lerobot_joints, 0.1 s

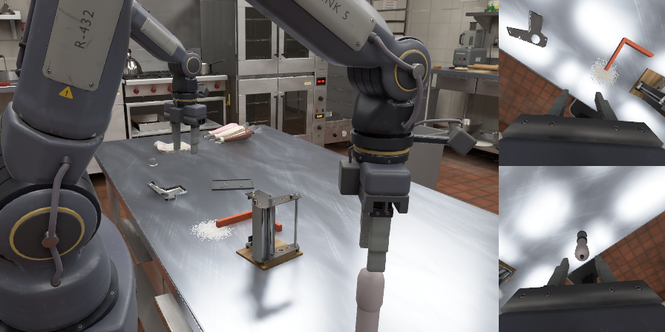R joints -4 18 -18 103 -17 56 27, 426 -326 266, 0 0 -100, -53 -85 0, 50. L joints 10 24 -18 96 -16 54 14, 427 416 225, -3 3 -100, 51 -86 -4, 50. Torso joints 565. Base. Camera 69 -699 529, 42 86 -30, 90 -45 0
{"right_j1.pos": -3.6, "right_j2.pos": 17.8, "right_j3.pos": -18.1, "right_j4.pos": 102.6, "right_j5.pos": -16.7, "right_j6.pos": 56.5, "right_j7.pos": 27.5, "right_grip.pos": 45, "left_j1.pos": 10.3, "left_j2.pos": 24.3, "left_j3.pos": -17.6, "left_j4.pos": 95.6, "left_j5.pos": -16.3, "left_j6.pos": 54.0, "left_j7.pos": 14.1, "left_grip.pos": 46, "t1.pos": 565.2, "forward.pos": 0.0, "left.pos": 0.0, "turn_left.pos": 0.0}

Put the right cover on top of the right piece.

{"right_j1.pos": -2.4, "right_j2.pos": 17.1, "right_j3.pos": -16.4, "right_j4.pos": 101.8, "right_j5.pos": -16.9, "right_j6.pos": 57.9, "right_j7.pos": 19.0, "right_grip.pos": 45, "left_j1.pos": 13.0, "left_j2.pos": 27.4, "left_j3.pos": -20.2, "left_j4.pos": 93.0, "left_j5.pos": -14.7, "left_j6.pos": 52.4, "left_j7.pos": 18.6, "left_grip.pos": 46, "t1.pos": 565.2, "forward.pos": 0.0, "left.pos": -0.2, "turn_left.pos": 0.0}
